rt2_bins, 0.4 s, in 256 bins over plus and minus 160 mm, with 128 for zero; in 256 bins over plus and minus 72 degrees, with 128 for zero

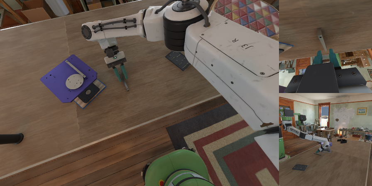R 782 166 46, -71 -7 -71, 10 -100 0, 26. Base. Head -20 68. Camera 495 176 517, 34 -13 -93, -34 -94 0

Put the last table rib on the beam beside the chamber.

0 128 127 116 128 128 128 185 128 128 128 128 128
